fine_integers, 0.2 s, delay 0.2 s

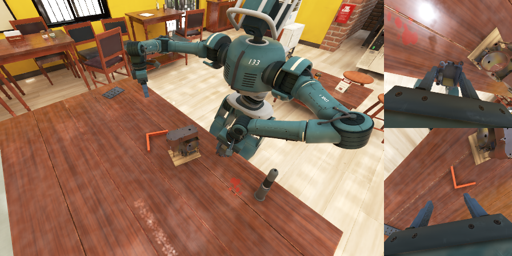R 462 -313 277, -1 8 -100, 45 89 7, 74. L 349 144 122, 0 -26 -97, 23 -94 25, 52. Base. Camera 802 423 766, -48 -53 -70, -75 67 1
46244,-31345,27677,-7140,-30284,-1236,7382,34921,14444,12194,28593,3372,-459,5171,0,0,0

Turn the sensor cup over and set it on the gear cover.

43415,-24637,27533,-13904,-25969,-4078,7381,35018,12874,22260,23133,5169,-2238,4197,-1,-20,0
